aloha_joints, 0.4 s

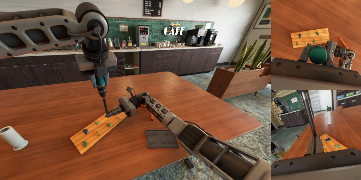R joints 50 8 -37 55 -64 86 -84, 484 49 121, -34 94 -10, 94 34 0, 3. L joints 113 19 -87 91 -91 100 -89, 486 60 289, 37 13 -92, 35 -94 1, 33. Torso joints 319. Base. Head -10 31. Camera 129 -16 457, 85 -15 -51, -18 -98 0
[1.968, 0.333, -1.519, 1.589, -1.593, 1.752, -1.561, 0.30, 0.869, 0.146, -0.647, 0.962, -1.111, 1.506, -1.472, 0.02, 0.319, 0.000, 0.000, 0.000, -0.181, 0.533]

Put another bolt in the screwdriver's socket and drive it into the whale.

[1.963, 0.333, -1.523, 1.592, -1.594, 1.750, -1.560, 0.20, 0.874, 0.152, -0.660, 0.963, -1.092, 1.501, -1.476, 0.04, 0.319, 0.000, 0.000, 0.000, -0.181, 0.533]
